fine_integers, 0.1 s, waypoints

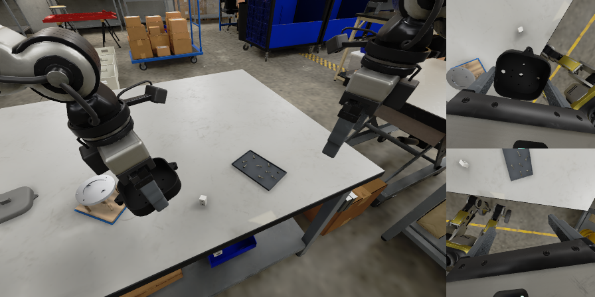R 349 -296 1005, 1 5 -100, 52 -85 -4, 110. L 358 68 949, 0 -15 -99, -89 -45 6, 94. Base. Head -12 42. Camera 122 -18 1224, 73 -16 -67, -21 -98 0
34920,-29569,100494,-29747,-8402,-301,10974,35773,6778,94872,25703,-15783,1187,9376,0,0,0,-2132,7321

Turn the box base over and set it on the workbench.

34989,-30197,100694,-30253,-8201,26,10974,35900,7364,94872,25743,-17876,11,8400,-3,-3,-3,-2133,7321
